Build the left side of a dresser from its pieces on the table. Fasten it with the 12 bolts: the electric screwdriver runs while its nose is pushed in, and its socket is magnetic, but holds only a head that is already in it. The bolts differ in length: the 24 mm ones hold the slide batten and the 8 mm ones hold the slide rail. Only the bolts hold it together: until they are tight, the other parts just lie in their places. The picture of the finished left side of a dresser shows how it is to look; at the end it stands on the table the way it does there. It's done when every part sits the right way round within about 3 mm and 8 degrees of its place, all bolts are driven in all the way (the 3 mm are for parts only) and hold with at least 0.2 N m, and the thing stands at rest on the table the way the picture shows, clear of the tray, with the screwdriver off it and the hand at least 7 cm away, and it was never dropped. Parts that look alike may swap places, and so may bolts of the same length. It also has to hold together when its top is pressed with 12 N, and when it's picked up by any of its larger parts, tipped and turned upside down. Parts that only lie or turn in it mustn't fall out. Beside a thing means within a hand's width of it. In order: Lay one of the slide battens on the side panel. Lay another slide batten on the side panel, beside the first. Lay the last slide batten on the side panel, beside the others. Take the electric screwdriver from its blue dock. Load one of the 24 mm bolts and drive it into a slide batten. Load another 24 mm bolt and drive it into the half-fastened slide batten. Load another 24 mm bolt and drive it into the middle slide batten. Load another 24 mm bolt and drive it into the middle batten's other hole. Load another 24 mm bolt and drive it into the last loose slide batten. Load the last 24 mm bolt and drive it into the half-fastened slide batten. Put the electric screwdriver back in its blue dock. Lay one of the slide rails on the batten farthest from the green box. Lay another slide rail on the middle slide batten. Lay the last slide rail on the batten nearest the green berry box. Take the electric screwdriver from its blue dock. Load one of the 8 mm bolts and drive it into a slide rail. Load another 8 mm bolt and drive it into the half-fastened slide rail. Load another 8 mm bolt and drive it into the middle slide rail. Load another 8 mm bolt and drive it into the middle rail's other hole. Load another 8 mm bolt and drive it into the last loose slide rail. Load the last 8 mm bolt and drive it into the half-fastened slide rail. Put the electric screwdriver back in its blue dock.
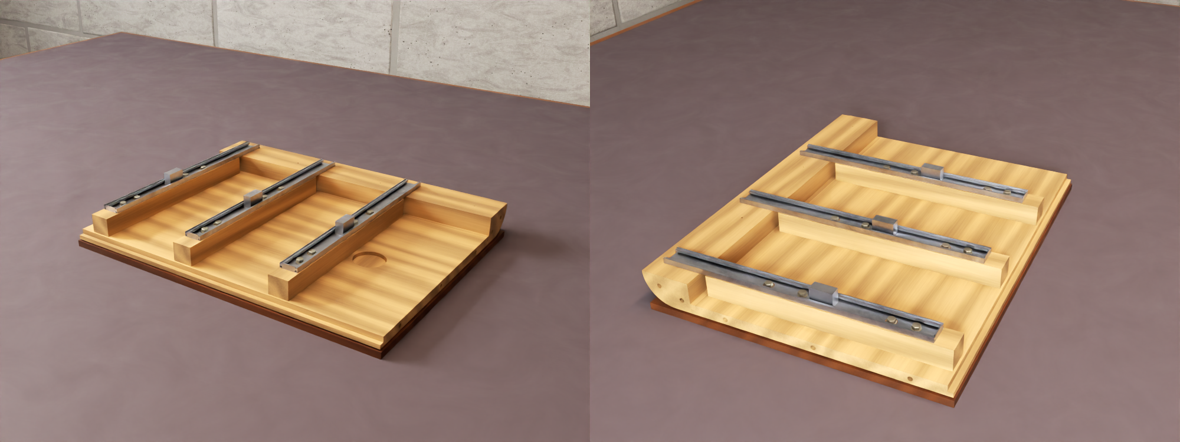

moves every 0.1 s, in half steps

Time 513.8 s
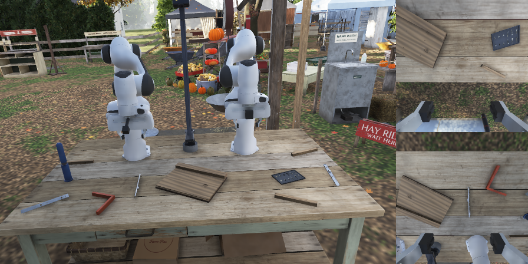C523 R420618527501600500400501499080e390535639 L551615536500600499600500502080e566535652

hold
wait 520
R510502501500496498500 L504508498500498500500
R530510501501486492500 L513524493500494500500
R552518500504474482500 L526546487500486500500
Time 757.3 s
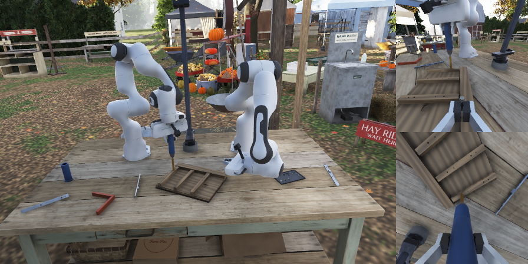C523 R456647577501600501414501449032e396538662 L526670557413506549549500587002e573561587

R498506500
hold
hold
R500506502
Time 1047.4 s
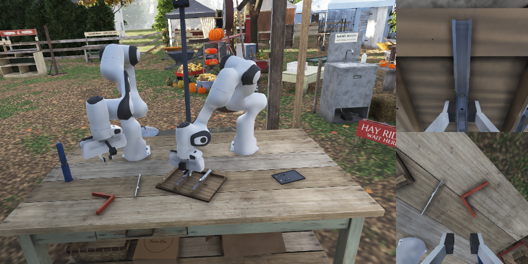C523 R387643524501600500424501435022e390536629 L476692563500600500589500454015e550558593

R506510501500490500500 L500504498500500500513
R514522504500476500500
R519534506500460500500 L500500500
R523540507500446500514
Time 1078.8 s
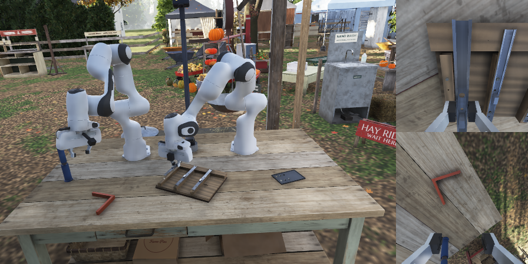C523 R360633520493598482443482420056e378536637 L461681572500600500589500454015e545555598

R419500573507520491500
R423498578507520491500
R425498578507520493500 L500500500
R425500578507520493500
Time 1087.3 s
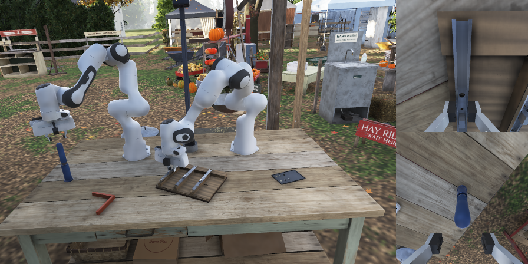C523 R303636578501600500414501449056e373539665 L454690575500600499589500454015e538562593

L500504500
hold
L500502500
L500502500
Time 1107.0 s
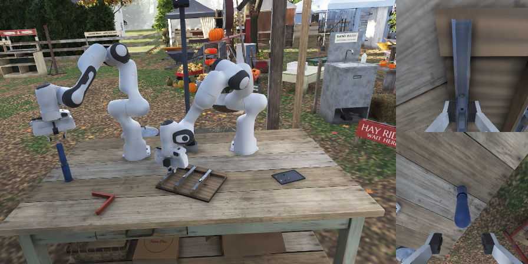C523 R303636578501600500414501449056e373539665 L454692574500600499589500454015e538563593

hold
hold
hold
hold
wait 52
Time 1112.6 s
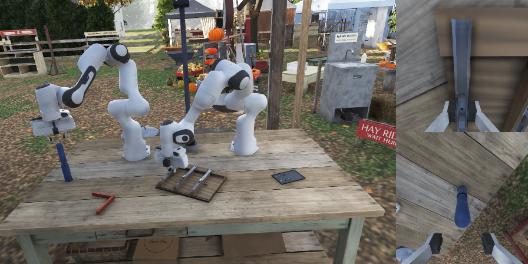C523 R303636578501600500414501449056e373539665 L454692574500600499589500454015e538563593

hold
hold
hold
hold
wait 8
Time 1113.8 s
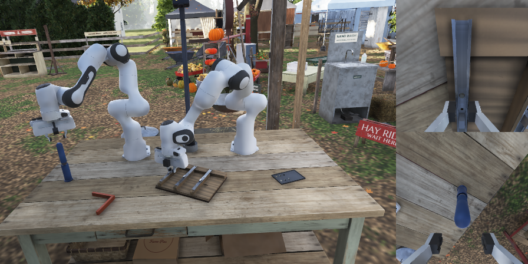C523 R303636578501600500414501449056e373539665 L454692574500600499589500454015e538563593

hold
hold
hold
hold
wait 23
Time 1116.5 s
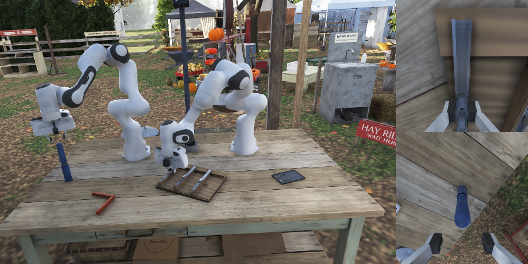C523 R303636578501600500414501449056e373539665 L454692574500600499589500454015e538563593

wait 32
L498504498
hold
hold
hold
hold
hold
hold
hold
hold
hold
hold
hold
hold
hold
hold
hold
hold
hold
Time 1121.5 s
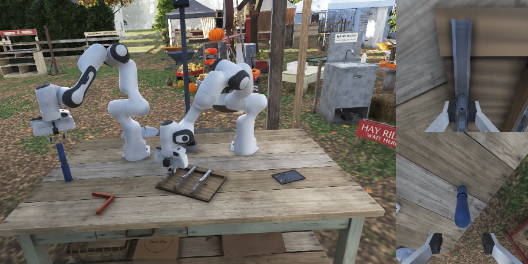C523 R303636578501600500414501449056e373539665 L454692574500600499589500454015e538563593

hold
hold
hold
hold
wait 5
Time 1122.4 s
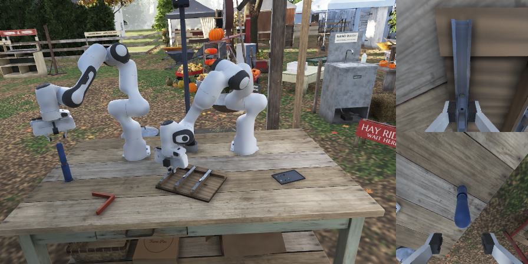C523 R303636578501600500414501449056e373539665 L454692574500600499589500454015e538563593

hold
hold
hold
hold
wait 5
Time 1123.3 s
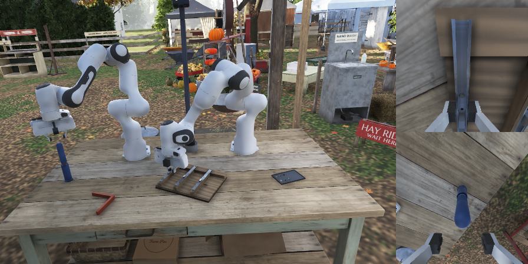C523 R303636578501600500414501449056e373539665 L454692574500600499589500454015e538563593

hold
hold
hold
hold
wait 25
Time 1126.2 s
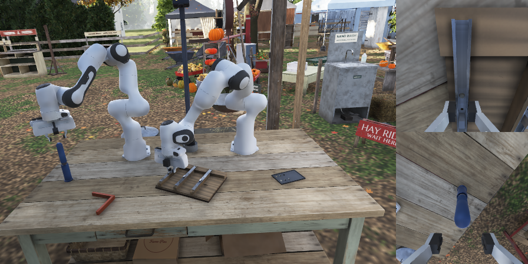C523 R303636578501600500414501449056e373539665 L454692574500600499589500454015e538563593

hold
R500504500
R498520498 L500502500
R500538498502500498496 L500500500500500500514
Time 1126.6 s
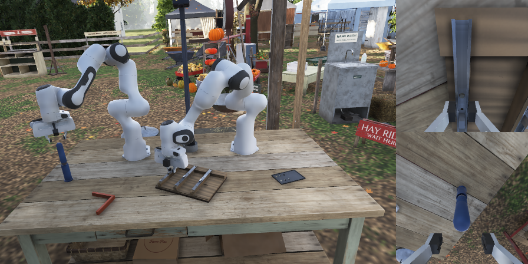C523 R303639578501600500414501449056e373539664 L454692574500600499589500454015e538563593

R500546500 L500500500500500500513
R500546500500500500491
R500544500
R502542502
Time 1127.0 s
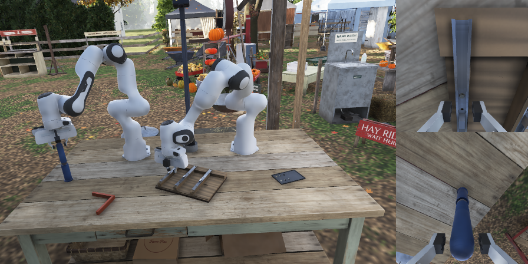C523 R303649578501600501414502449047e371538656 L454692574500600499589500454028e538563593

R500530502
R500518500 L500496500
R500508498 L500484502
R500506500500500500503 L506468501
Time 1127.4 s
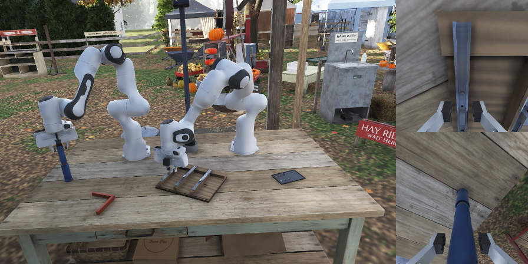C523 R304652578501600501414501449047e370537652 L454690575500600499589500454028e538562593

R500504500 L529452495500498500500
R500504500500500500460 L558448488500494500500
R500502500500500500460 L582462483500492500500
R500500500500500500460 L599482483502490498500
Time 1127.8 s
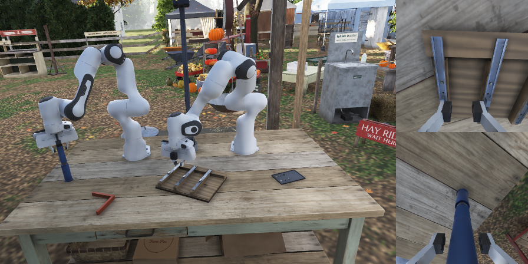C523 R303653578501600501414502449040e370537651 L467681572499600498591500458028e547553600

R500500500500500500460 L609496482502486498500
R500500500500500500467 L609502482502484500481
L609504482502484500500
L607506482500484498500e537480526
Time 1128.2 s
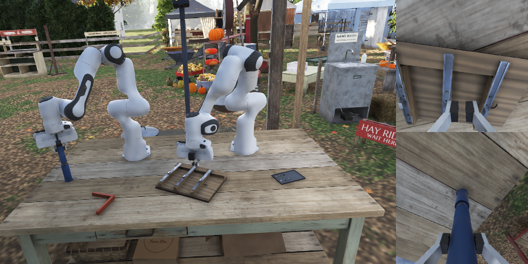C523 R303653578501600501414501449032e370537651 L490681568499600499595501468009e555546608

L607506482500482498500
L605508482502482498500
L607506482502482498500
L606506484500480498500
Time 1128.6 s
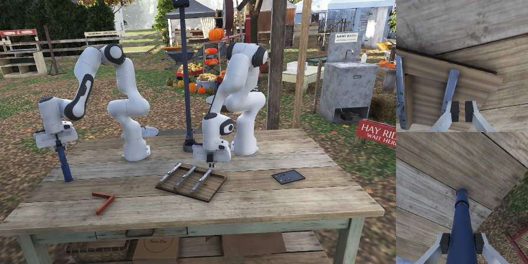C523 R303653578501600501414501449032e370537651 L510682565499600500598500479009e562542614

L607506482500480498500
L607506482500480498500
L607504482500480498500
L605504482500480500500
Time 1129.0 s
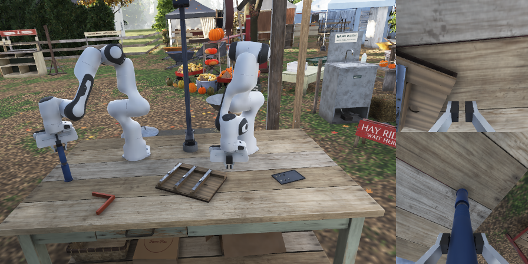C523 R303653578501600501414501449032e370537651 L535683561500600500600500495009e566540618

L607506482500480500500
L607506482500480498500
R502500500500500500500 L607504482500482498500
L607504482500482498500
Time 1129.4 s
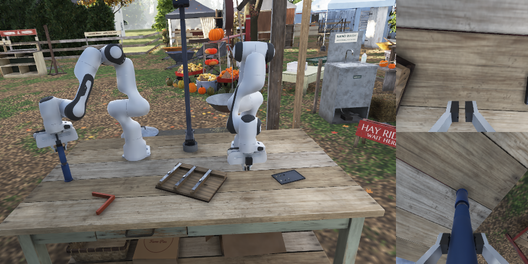C523 R303653578501600501414501449032e370537651 L558685557500600500600500509009e572540618

L605504482498482498500
L605502482498482498500
L607502482500484498500e542508499
L607504482500484500500
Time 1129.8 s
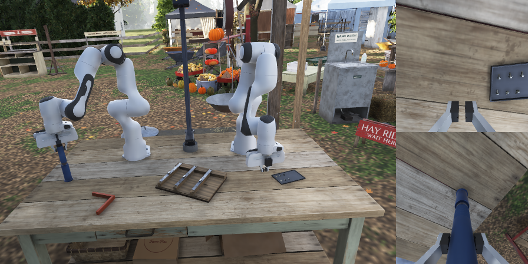C523 R303653578500600501414501449032e370537651 L581686553500600500598500521009e580542617

L607506482500486500500
L603508483500488498500
L594514485500488498500
L578522487
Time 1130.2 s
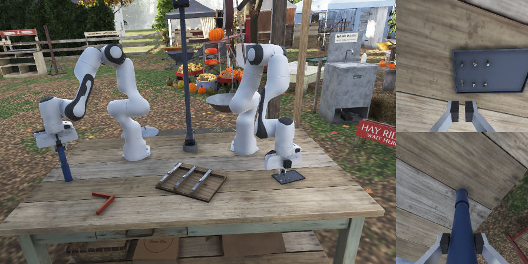C523 R303653578500600501414501449032e370537651 L602688550500600500595500530009e590545615

L547528493500494500500
L519528496
L502518498
L500506500
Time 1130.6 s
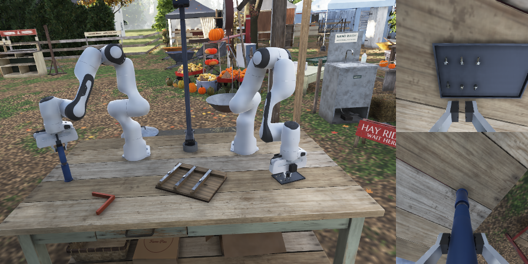C523 R303653578500600501414501449032e370537651 L606693549500600500595500532009e595549611

hold
hold
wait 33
L500508500
L500516500
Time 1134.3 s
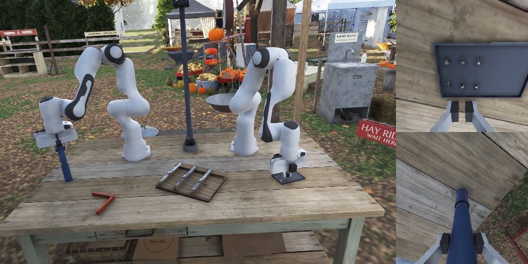C523 R303653578500600501414501449032e370537651 L606693549500600500595500531009e595549611

L500522502
L500520500
L500518500
L500512498
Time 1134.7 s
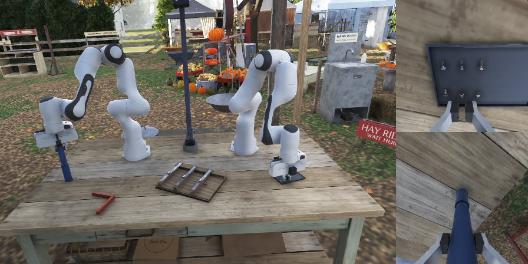C523 R303653578500600501414501449032e370537651 L606697549500600500595500532009e597552607

L500510500
hold
L498504500
hold
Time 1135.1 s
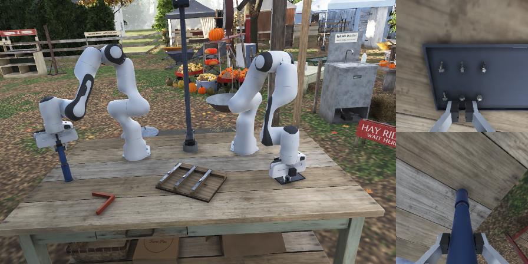C523 R303653578500600501414501449032e370537651 L606699549500600500595500532009e597553606

hold
L502500500
hold
hold
hold
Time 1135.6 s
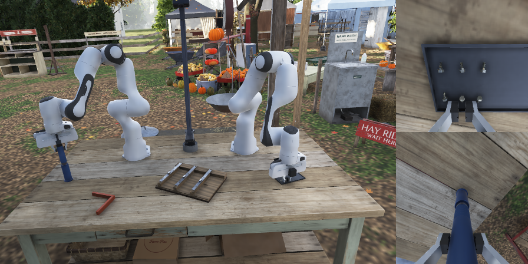C523 R303653578500600501414501449032e370537651 L606699549500600500595500532009e598553606

hold
hold
hold
hold
hold
hold
hold
hold
hold
hold
hold
hold
hold
hold
L500502498
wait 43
L500500500500500500491
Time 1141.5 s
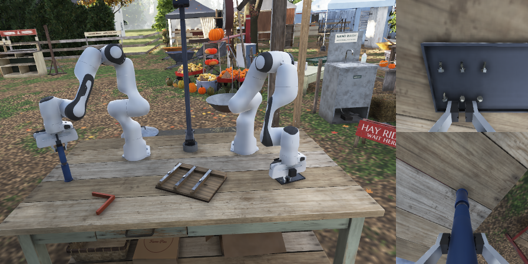C523 R303653578500600501414501449032e370537651 L606699549500600500595500532009e598553606

R500490500e496502516
R500476500
R498458500
R498444498
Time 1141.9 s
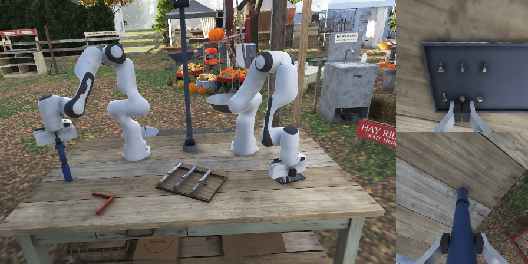C523 R304649578501600501414502449032e370538656 L606699549500600500595500532002e598553606

R498422500
R500404500
R500392500 L500490500
R504390498 L498476500
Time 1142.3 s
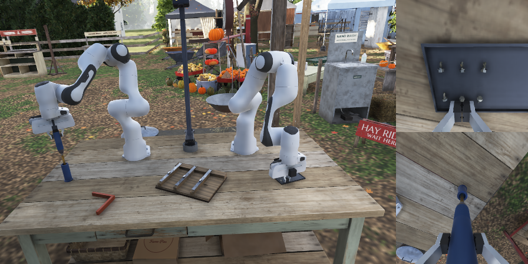C523 R304630578501600501414501449032e373540668 L606699549500600500595500532002e598553606

R523398497500498500500 L482458500507498505500
R547410493500496500500 L461448506517494512500
R574434490500496500500 L437450509526492519500
R594458488500496498500 L414458510533490526500e484484520
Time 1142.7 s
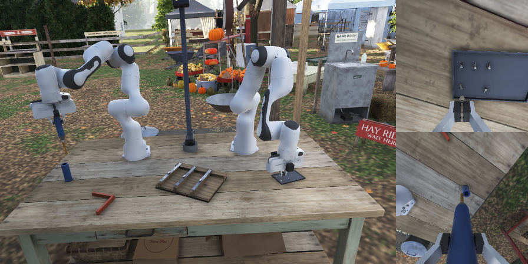C523 R313612577501600500415501448032e377543678 L599689550492599510593504535002e593547613

R606480488500494498500 L400466509541486531500
R608492486500494500500 L396470510547486533500
R610498486500494498500 L396474510549486534500
R610500488500494498500 L398476511551486534500
